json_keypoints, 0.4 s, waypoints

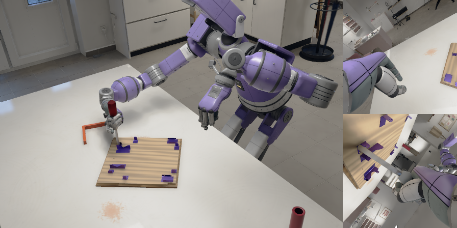R 677 -93 144, 80 60 -6, -60 80 -4, 0, tips 35 64 102, 20 38 67, 5 38 66, -10 35 60. L 470 331 319, 0 0 -100, -97 -25 0, 5, tips 15 -32 124, 15 -62 125, 7 -44 74, -10 -41 66. Base. Camera 1052 1084 983, -43 -72 -55, -84 54 -6
{"right": {"points": [580.6, -164.6, 150.8, 682.8, -101.1, 144.2, 670.8, -85.1, 143.4], "thumb": [35.0, 63.8, 102.4], "index": [20.0, 38.3, 66.8], "middle": [5.4, 37.6, 66.4], "ring": [-9.6, 35.5, 59.7]}, "left": {"points": [470.1, 331.1, 439.1, 457.8, 327.8, 319.1, 482.4, 334.2, 319.1], "thumb": [15.0, -32.3, 124.2], "index": [15.4, -61.6, 125.1], "middle": [6.7, -43.8, 74.0], "ring": [-9.8, -40.5, 66.2]}, "base": [0.0, 0.0, 0.000]}

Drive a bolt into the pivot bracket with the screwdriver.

{"right": {"points": [580.0, -165.3, 143.7, 682.0, -101.6, 137.7, 670.0, -85.6, 137.0], "thumb": [34.5, 64.5, 102.0], "index": [20.8, 45.0, 58.7], "middle": [5.5, 45.3, 60.4], "ring": [-10.2, 44.5, 52.9]}, "left": {"points": [470.7, 330.2, 439.1, 458.1, 327.2, 319.1, 483.4, 334.0, 319.1], "thumb": [15.2, -31.6, 124.1], "middle": [6.7, -43.7, 74.0], "ring": [-9.8, -40.6, 65.7]}, "base": [-0.1, 0.1, 0.000]}
